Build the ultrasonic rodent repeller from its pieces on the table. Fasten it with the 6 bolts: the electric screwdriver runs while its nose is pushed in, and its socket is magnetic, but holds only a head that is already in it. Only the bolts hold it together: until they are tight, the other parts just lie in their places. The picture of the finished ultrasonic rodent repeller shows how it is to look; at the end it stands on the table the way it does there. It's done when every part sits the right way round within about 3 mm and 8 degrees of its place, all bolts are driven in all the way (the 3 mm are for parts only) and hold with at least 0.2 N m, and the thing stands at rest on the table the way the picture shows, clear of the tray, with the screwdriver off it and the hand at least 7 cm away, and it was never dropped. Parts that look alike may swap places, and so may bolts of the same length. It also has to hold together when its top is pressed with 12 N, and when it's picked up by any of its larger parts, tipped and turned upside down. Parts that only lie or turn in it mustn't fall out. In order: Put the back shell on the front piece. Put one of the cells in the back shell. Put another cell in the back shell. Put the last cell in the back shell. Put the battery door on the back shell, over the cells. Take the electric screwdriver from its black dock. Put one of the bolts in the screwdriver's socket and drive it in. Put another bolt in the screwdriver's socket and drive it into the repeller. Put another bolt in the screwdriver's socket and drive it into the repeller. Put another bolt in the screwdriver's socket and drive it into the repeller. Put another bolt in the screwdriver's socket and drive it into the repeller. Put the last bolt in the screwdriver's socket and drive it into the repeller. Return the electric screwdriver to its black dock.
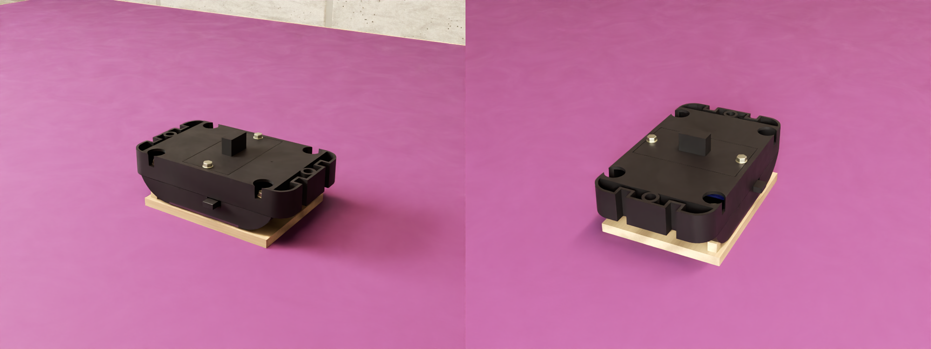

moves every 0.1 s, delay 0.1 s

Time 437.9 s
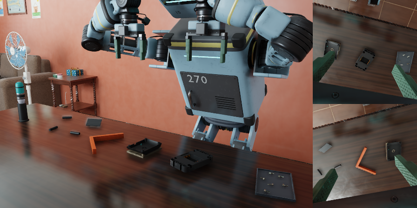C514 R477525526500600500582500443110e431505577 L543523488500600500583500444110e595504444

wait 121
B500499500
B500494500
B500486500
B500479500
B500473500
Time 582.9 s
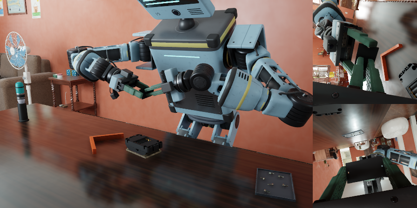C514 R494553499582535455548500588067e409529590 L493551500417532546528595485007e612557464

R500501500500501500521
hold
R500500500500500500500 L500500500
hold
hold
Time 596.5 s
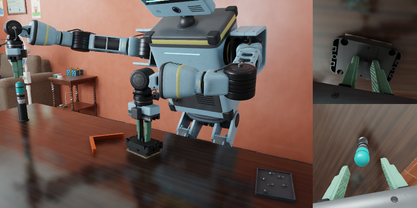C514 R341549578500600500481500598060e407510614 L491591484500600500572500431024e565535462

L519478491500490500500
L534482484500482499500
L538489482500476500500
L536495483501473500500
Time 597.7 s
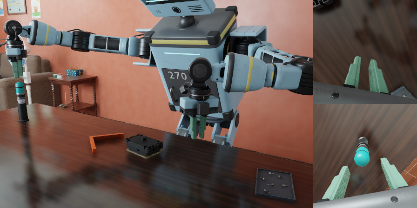C514 R341549578500600500481500598060e407510614 L537581461499600500595501530017e612531457

L546500478500471500500
L546500478501470500500
L545500478500471500500
L546501478500471500500
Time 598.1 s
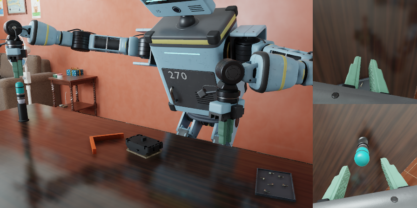C514 R341549578500600500481500598060e407510614 L556581451499600500573500568017e631528463

L545501478500471500500
L545501478500470499500
L543501480500470499500
L540503481500472500500
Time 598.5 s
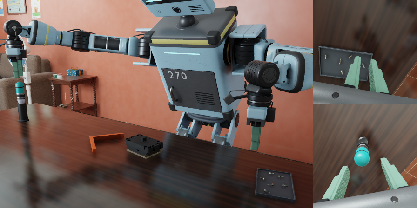C514 R341549578500600500481500598060e407510614 L576582442500600500537500593017e645525472

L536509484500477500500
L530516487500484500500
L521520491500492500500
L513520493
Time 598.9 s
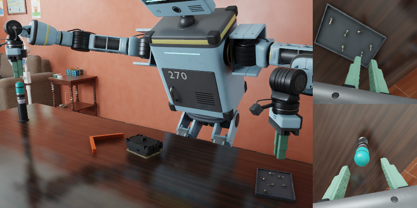C514 R341549578500600500481500598060e407510614 L590587435499600500507500600017e653523478

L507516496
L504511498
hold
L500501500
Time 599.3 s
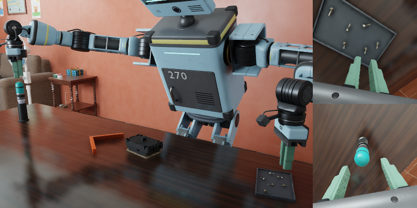C514 R341549578500600500481500598060e407510614 L593592434499600500507500600017e654523479

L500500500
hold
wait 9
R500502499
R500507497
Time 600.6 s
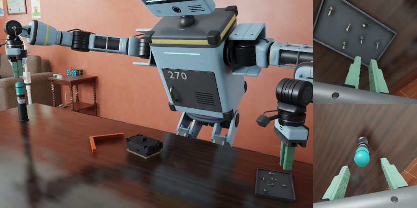C514 R341549578500600500481500598060e407510614 L593593434499600500507500600017e654523479

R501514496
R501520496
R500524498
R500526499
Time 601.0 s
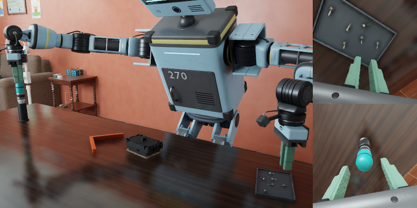C514 R342556576500600500481500598060e407512615 L593593434499600500507500600017e654523479

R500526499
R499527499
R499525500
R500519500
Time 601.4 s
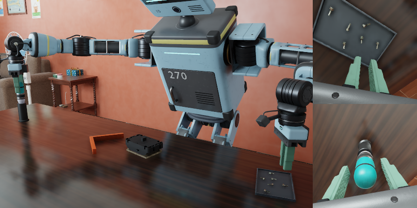C514 R341568576500600500481500598060e407517616 L593593434499600500507500600017e654523479

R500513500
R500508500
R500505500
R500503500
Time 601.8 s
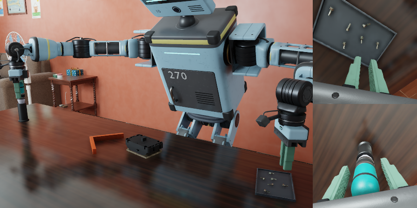C514 R341573576500600500481500598060e407519616 L593593434499600500507500600017e654523479

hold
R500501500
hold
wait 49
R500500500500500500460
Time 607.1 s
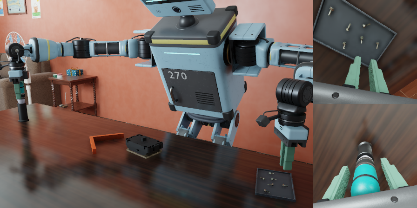C514 R341574576500600500481500598060e407520616 L593593434499600500507500600017e654523479

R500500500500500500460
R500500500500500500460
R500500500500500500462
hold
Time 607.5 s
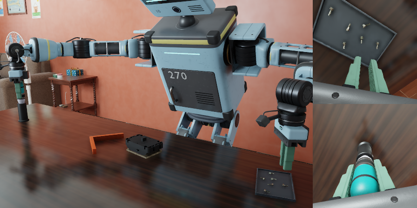C514 R341574576500600500481500598036e407520616 L593593434499600500507500600017e654523479

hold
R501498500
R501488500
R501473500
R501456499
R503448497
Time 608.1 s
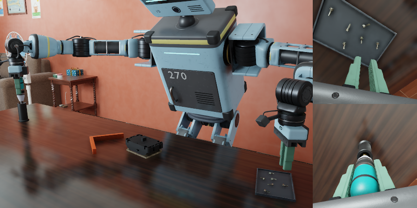C514 R342566576500600500481500598036e407518616 L593593434499600500507500600017e654523479

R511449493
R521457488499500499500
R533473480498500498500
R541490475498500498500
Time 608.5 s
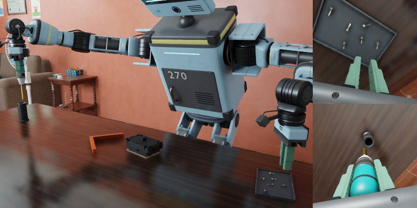C514 R348546572500600499481501598036e407511616 L593593434499600500507500600017e654523479

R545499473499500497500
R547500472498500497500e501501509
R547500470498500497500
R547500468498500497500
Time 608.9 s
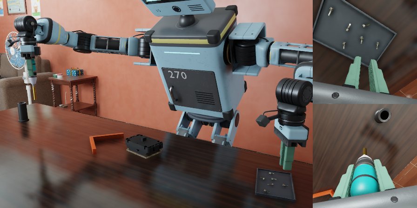C514 R367545560503600497481504598036e408512622 L593592434499600500507500600017e654523479

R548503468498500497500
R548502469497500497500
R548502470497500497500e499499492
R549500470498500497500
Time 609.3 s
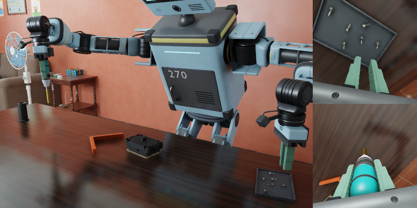C514 R387546547506600493481508598036e408513620 L593593434499600500507500600017e654523479

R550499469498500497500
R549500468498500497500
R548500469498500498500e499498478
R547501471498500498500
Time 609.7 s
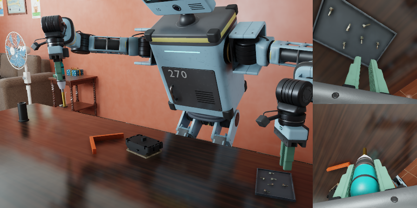C514 R407546533509599491481511598036e407513614 L593593434499600500507500600017e654522479

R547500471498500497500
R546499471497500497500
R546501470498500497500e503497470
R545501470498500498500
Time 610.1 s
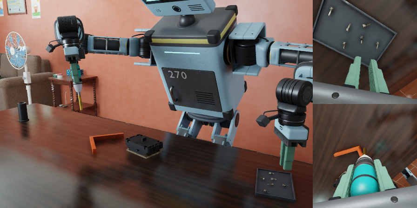C514 R427547521513598488482515597036e407512602 L593593434499600500507500600017e654523479

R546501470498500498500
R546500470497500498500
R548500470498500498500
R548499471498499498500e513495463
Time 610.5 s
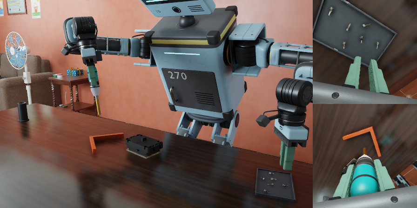C514 R447548507515598485482518597036e410512587 L593593434499600500507500600017e654523479

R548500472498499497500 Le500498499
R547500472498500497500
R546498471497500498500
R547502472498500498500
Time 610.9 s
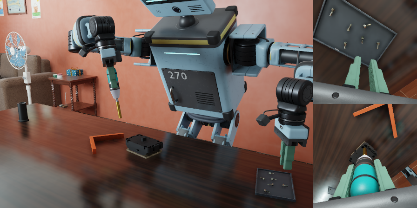C514 R467548495519597482482521596036e417509571 L593592433499600500507500600017e654523479

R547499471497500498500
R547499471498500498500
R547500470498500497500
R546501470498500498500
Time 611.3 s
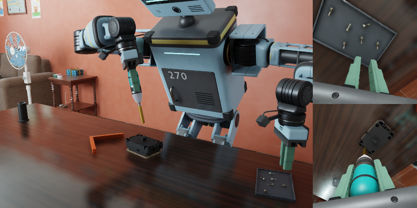C514 R487548482521596480483524596036e428509555 L593593434499600500507500600017e654523479

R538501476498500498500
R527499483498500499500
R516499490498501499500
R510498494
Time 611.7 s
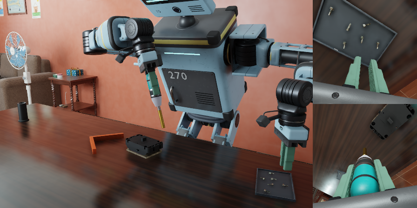C514 R502549472523595478483527595036e439509543 L593593434499600500507500600017e654523479

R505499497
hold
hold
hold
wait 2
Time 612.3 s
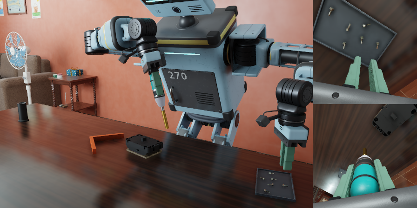C514 R504549471524594477484527595036e442509542 L593593434499600500507500600017e654523479

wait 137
L498500499
L490500496500496499500
L484499493500492499500
L485499493499493500500
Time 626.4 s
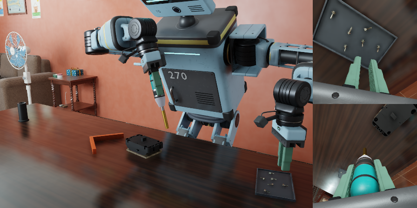C514 R504549471524594477484527595036e442509542 L590593433500600500503500600017e652524478

L490499495499496500500
L495500498500498500500
L499500499
hold
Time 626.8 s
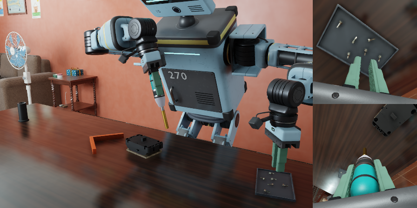C514 R504549471524594477484527595036e442509542 L587593431500600500497500600017e649525475

hold
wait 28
L500501500500499500493
L500503500
L500505500500499500500
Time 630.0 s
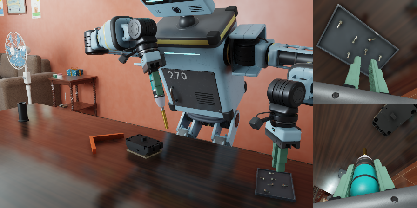C514 R504549471524594477484527595036e442509542 L587593431500600500497500600015e649525475

L500505500500499500500
L500505500500498500500
L500506500
L500506500500499500500
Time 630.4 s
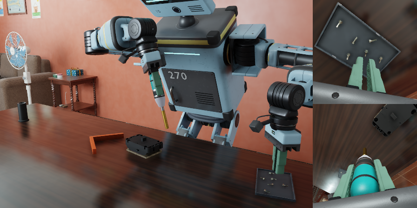C514 R504549471524594477484527595036e442509542 L587595431500600500495500600010e648526475

L500506500500499500500
L500505500
L500505500500499500500
L500505500
